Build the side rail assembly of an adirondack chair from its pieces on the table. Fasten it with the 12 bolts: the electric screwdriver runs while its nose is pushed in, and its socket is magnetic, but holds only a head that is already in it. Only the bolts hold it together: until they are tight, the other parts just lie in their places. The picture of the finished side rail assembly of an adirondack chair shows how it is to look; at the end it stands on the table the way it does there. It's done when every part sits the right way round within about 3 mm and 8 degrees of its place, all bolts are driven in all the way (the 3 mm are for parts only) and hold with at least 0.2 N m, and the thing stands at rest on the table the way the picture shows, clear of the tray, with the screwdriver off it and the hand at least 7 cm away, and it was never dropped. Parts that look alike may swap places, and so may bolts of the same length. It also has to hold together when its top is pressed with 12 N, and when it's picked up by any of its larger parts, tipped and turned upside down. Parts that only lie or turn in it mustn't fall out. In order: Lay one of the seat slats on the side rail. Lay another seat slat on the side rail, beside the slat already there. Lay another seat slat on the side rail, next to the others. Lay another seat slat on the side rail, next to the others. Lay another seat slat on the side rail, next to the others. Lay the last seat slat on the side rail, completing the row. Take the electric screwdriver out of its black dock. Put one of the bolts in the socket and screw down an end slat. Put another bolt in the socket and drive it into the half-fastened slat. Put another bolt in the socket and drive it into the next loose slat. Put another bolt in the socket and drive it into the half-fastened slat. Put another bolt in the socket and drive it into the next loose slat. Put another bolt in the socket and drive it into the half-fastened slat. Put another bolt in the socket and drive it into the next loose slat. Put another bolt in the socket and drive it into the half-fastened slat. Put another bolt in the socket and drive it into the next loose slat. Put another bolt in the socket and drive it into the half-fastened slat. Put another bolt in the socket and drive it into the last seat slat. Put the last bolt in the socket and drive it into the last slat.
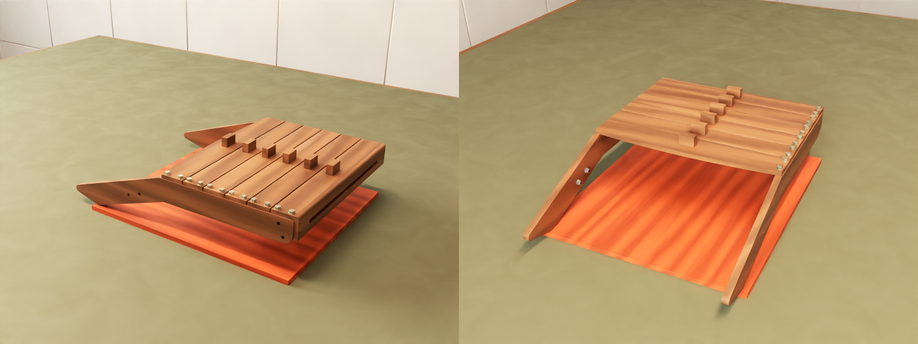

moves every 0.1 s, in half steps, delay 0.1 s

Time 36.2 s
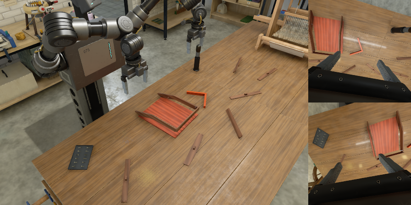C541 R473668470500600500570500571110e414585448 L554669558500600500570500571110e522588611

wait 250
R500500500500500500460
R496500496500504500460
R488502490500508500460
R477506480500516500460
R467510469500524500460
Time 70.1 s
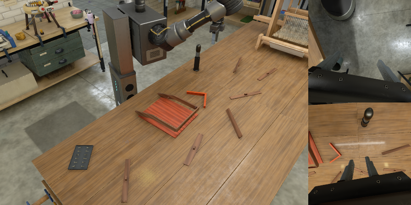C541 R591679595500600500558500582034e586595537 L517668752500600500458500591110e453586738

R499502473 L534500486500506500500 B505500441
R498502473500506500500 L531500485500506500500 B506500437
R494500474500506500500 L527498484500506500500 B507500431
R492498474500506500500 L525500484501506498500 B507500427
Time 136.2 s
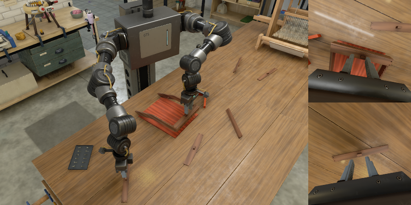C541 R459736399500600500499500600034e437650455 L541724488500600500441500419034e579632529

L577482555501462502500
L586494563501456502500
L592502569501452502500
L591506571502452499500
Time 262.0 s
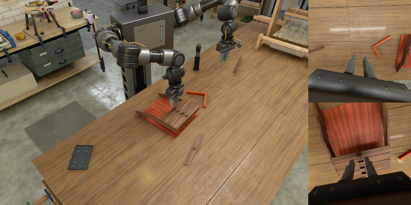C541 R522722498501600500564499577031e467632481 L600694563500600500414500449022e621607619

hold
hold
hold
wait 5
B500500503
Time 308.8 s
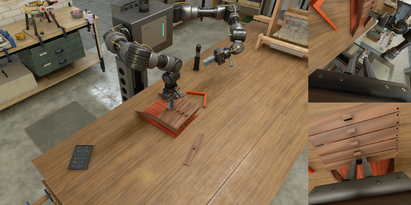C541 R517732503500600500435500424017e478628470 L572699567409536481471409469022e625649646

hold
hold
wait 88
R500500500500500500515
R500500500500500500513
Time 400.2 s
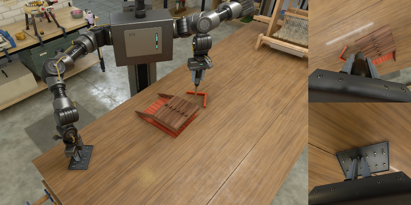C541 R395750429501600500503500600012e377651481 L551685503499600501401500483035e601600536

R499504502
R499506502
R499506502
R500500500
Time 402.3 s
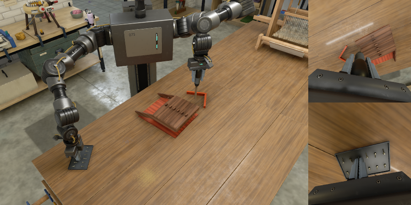C541 R395750429500600500504500600002e377651481 L551685503499600501401500483035e601600536

hold
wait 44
R502498501 L493494496
R502492501 L484490492
R504480502 L469486481
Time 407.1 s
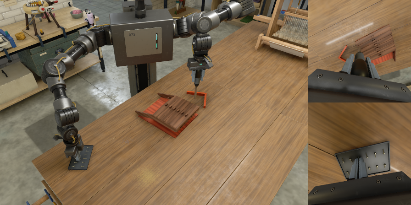C541 R395750429500600500504501600002e377651481 L551684503499600501401499483035e601600536

R505466503 L456482472
R515448506501498498500 L438478458
R525434509502494496500 L423476448
R536430513501484494500 L412478440
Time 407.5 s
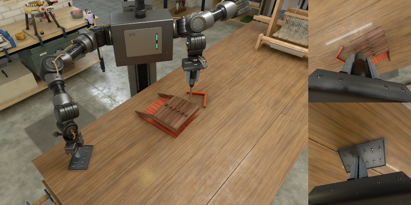C541 R397743430500600499503501600002e375647481 L542681496500600501401500483035e594597531

R548434516501472489500 L407482437e403484448
R559446520499456481500 L405486436
R567460524498444474500 L403490435
R571478529495432468500 L405494436
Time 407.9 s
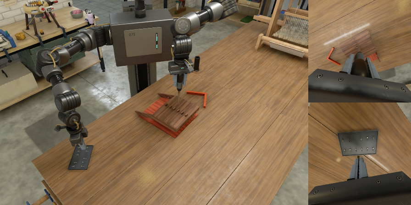C541 R407731433509600500482502598002e373639483 L524678484500600501401500483035e576595521

R576486527490424463500e477496513 L405498436
R578492528487420461500 L414502441
R583492528481418458500 L422504447
R583490528475420457500 L437504457
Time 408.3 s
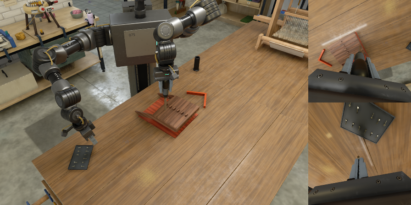C541 R421729438531595504439517577002e369638485 L506678472500600501401500483035e555596513

R583488528471424457500 L452504467
R580488529466426457500 L469506477
R583488528463428455500 L481504485
R581490527456432454500 L491502491
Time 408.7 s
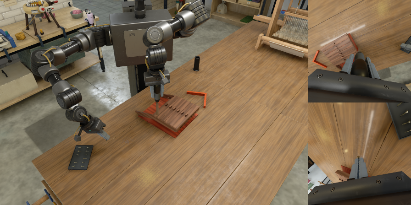C541 R436726444553584507419548533002e365641487 L497679466500600501401500483035e542599510

R581488527453434452500e491528504
R578490528448438452500
R579488526446442453500
R579488526441446453500
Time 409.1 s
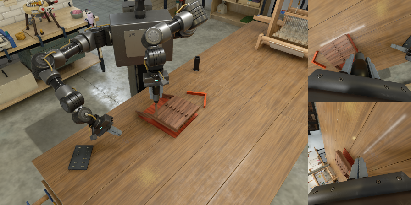C541 R452724449572568511434573481002e364647487 L496680465499600501401500483035e541600510

R578486528439450452500
R577488530438454451500
R578488528433458451500
R577488525431464450500
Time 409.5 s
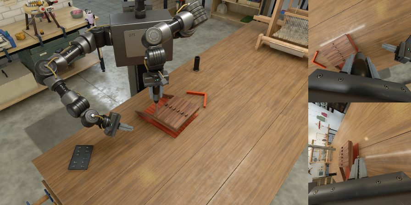C541 R465722453585551513467572439002e365655487 L496680465499600501401500483035e541600510

R576486527430470449500
R576488527431474452500e534554491
R573488525432480453500
R571492524440484459500
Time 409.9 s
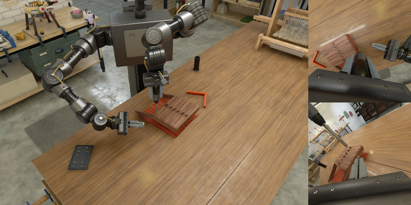C541 R481719459596525515506536407002e370665485 L496680465499600501401500483035e541600510

R567496524452490467500
R559498518465494477500
R549502515477496483500
R535504507489498492500
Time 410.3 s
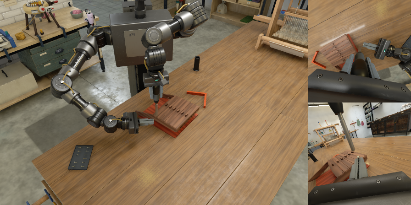C541 R493719463598510517516504401002e378674484 L496680465499600501401500483035e541600510

R524504506
R512502502
hold
hold
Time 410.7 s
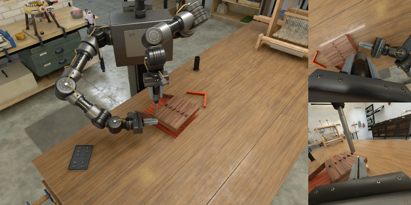C541 R498719464598508517517500401002e383677483 L496680465499600501401500483035e541600510

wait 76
L501502498
L504514493
L506522489
L505520491
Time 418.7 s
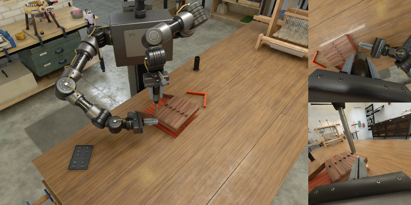C541 R498719464598508517517500401002e383677483 L497680465499600501401499483035e541600509

L505512496
R500498500 L503506499
L502506501
L500510500
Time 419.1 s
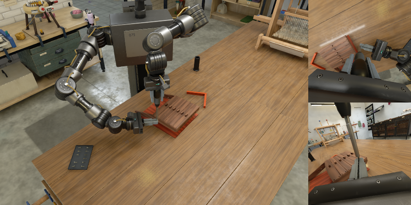C541 R498719464598509517517501401002e383677483 L497684463499600501401499483035e541602508

L500514500
R500494500499500497500 L500514500
L499512502
L499510502
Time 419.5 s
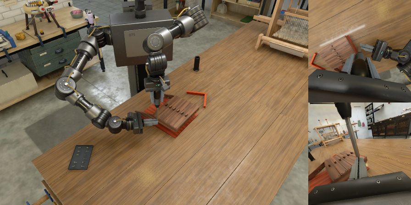C541 R497720463598509517517501401002e383677483 L498685463500600501401500483035e541603508

L501510503
hold
hold
L501508503
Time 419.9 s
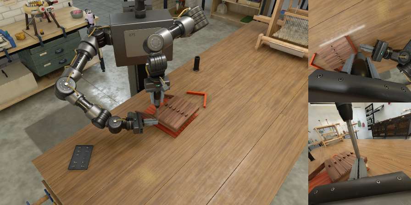C541 R498720464598509517517500401002e383677483 L498686463499600500401499483035e541604507

hold
hold
L499506502
hold
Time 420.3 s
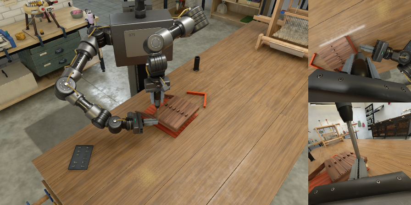C541 R498720464598509517517500401002e383677483 L498686463499600500401499483035e542604507

hold
L499500502
L499498502
L499496502
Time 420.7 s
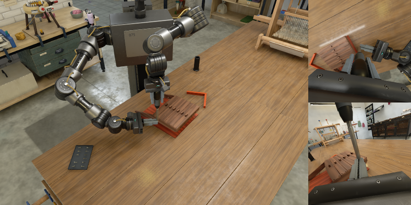C541 R497720463598509517517500401002e383677483 L498686463499600500401500483035e541604507

hold
hold
hold
hold
hold
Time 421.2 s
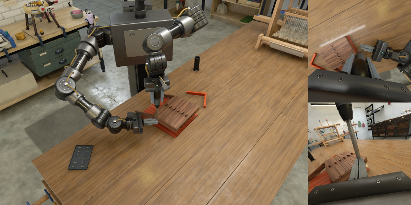C541 R497719464598508517517500401001e383677483 L497685463500600500401500483035e541603508

hold
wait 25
L499500502
L499494502
L501488503
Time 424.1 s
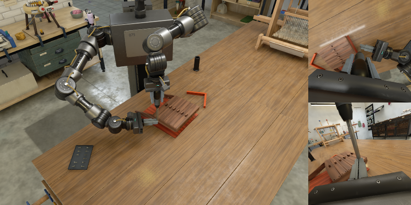C541 R497719464598508517517500401001e383677483 L497685463500600500401500483035e541603508

Le500488504
L499496502
L499504502
L499508502
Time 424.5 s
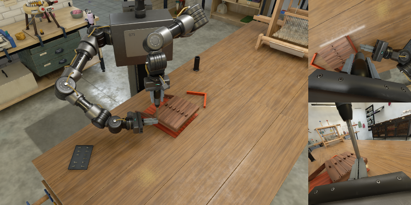C541 R498719464598508517517500401001e383677483 L498684463500600500401500483035e541602508

L499508502
L499508502
L499508502
L499508502
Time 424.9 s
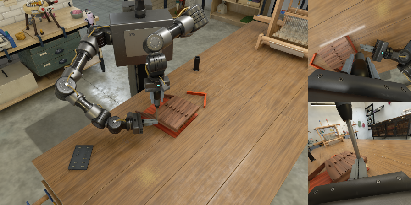C541 R497720464598508517517500401001e383677483 L497686463500600500401500483035e541603508

hold
hold
L501506503
hold
